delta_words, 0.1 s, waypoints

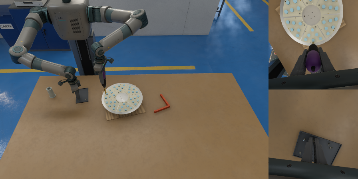R -443 1094 919, 0 100 0, -35 0 94, 6. L -223 908 920, -1 100 0, -19 0 -98, 35. Base. Camera 1109, 0 74 67, 100 0 0

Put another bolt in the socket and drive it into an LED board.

R down 2 away 1 tipaway 0 close 3 L down 9 tipaway 1 tipleft 1 close 35 B500500500
